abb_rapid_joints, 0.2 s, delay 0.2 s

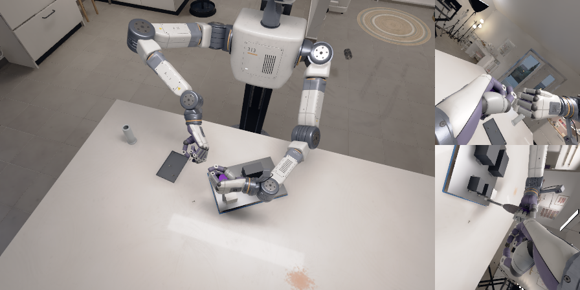R joints 113 43 -121 112 47 -38 -4, 629 -148 990, 74 -31 -60, 22 95 -22, 4, tips 18 34 106, 18 61 108, 6 44 74, -10 40 66, -21 39 59. L joints 50 9 -35 55 125 -60 -2, 636 -62 1002, -48 -88 2, -87 48 -15, 0, tips 36 -65 101, 20 -36 71, 6 -34 71, -9 -29 69, -21 -27 68. Torso joints 652. Base. Camera 1045 81 1784, -54 -16 -83, -30 95 2
T_ROB_R: MoveAbsJ [112.9,43.3,-120.8,112.1,47.0,-37.8,-4.3], vmax, fine, tool0;
T_ROB_R: g_MoveTo 3.8;
T_ROB_R: Set_thumb [17.7,33.7,106.3];
T_ROB_R: Set_index [17.9,61.2,108.0];
T_ROB_R: Set_middle [6.1,43.7,74.2];
T_ROB_R: Set_ring [-9.6,40.2,66.4];
T_ROB_R: Set_little [-21.3,39.3,59.4];
T_ROB_L: MoveAbsJ [50.4,9.1,-34.6,55.3,124.7,-59.6,-2.3], vmax, fine, tool0;
T_ROB_L: g_MoveTo 0.0;
T_ROB_L: Set_thumb [36.5,-65.3,101.4];
T_ROB_L: Set_index [19.7,-35.9,70.8];
T_ROB_L: Set_middle [5.6,-34.1,71.1];
T_ROB_L: Set_ring [-8.8,-28.7,68.9];
T_ROB_L: Set_little [-21.1,-27.5,68.3];
Set_torso [651.6];
Set_base [0.0,0.0,0.0];

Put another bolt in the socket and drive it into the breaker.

T_ROB_R: MoveAbsJ [112.9,43.3,-120.8,112.2,46.9,-37.9,-4.2], vmax, fine, tool0;
T_ROB_R: g_MoveTo 4.0;
T_ROB_R: Set_thumb [17.1,33.6,106.6];
T_ROB_R: Set_index [17.7,61.0,107.9];
T_ROB_R: Set_middle [6.0,43.9,74.5];
T_ROB_R: Set_ring [-9.6,40.2,66.6];
T_ROB_R: Set_little [-21.3,39.4,59.2];
T_ROB_L: MoveAbsJ [50.1,9.4,-34.6,55.6,124.5,-59.7,-2.5], vmax, fine, tool0;
T_ROB_L: Set_thumb [33.7,-68.7,99.8];
T_ROB_L: Set_index [20.9,-43.0,54.8];
T_ROB_L: Set_middle [5.5,-42.0,55.3];
T_ROB_L: Set_ring [-9.9,-41.8,49.0];
T_ROB_L: Set_little [-22.9,-40.5,46.2];
Set_base [0.0,-0.2,0.0];
